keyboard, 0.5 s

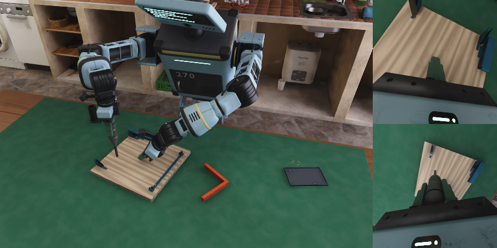R -291 677 861, -3 100 0, -1 0 100, 35. L -200 851 896, -64 74 19, 28 0 96, 0. Base. Camera 889, -1 60 80, 100 1 0

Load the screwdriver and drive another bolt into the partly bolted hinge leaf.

R> a48 f21 s9 e6 x10 L> f8
